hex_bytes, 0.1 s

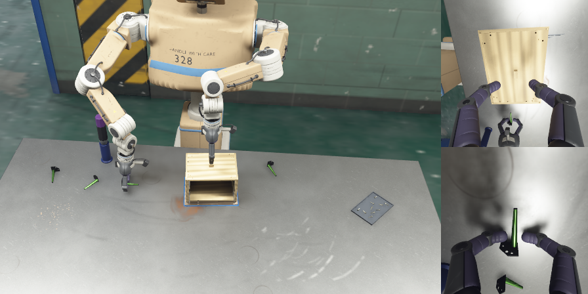R -330 1416 1355, -6 100 0, 1 0 -100, 21, tips 0 -19 130, 0 19 130. L 1 1215 1328, 0 100 3, 4 3 -100, 50, tips 0 33 146, 0 -33 146. Base. Camera 1416, 2 66 75, 100 -3 0

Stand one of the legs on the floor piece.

8037FF807800800800D508008008008008008008008008008008008009A7800800800800800800800800800
